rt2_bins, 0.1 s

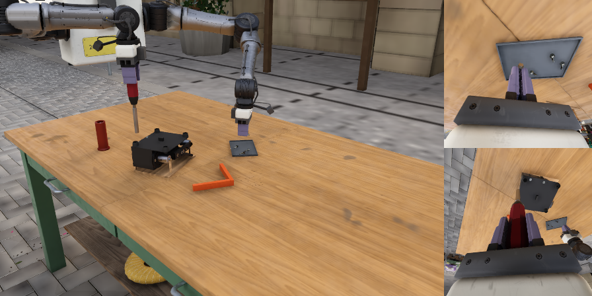R 489 -86 1093, -2 0 -100, -79 62 2, 30. L 481 349 813, -1 -4 -100, 70 -72 2, 3. Base. Camera 1633 -539 1363, -76 52 -39, 57 82 -2

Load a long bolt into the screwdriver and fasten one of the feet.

0 142 128 139 128 128 128 254 128 116 140 125 115 118 255 128 128 128
